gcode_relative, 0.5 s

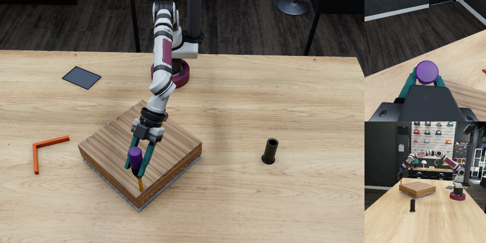R 652 -48 225, 55 -31 -78, -50 -87 0, 36. Camera 1241 123 1080, -67 -4 -74, -5 100 -1

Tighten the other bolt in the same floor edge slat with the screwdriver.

G91 G1 X0.0 Y0.0 Z0.0 A0.0 B0.0 C0.0 S0.9
